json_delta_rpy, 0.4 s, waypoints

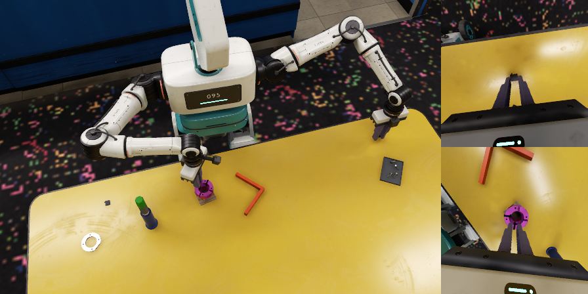R 353 -107 94, -1 -1 -100, 86 -52 0, 12. L 241 670 24, 0 0 -100, -10 99 0, 21. Base. Camera 1045 -69 1379, -54 5 -84, 16 99 -5

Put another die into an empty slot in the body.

{"right": {"position": {"x": 6.5, "y": 32.5, "z": 55.1}, "rotation": {"roll": 0.4, "pitch": -0.4, "yaw": -23.2}, "grip": 0.17}, "left": {"position": {"x": 7.1, "y": -38.9, "z": 36.1}, "rotation": {"roll": -5.3, "pitch": 0.0, "yaw": 5.3}, "grip": 0.13}, "base": {"forward": 0.0, "left": 0.1, "turn_left": 0.0}}
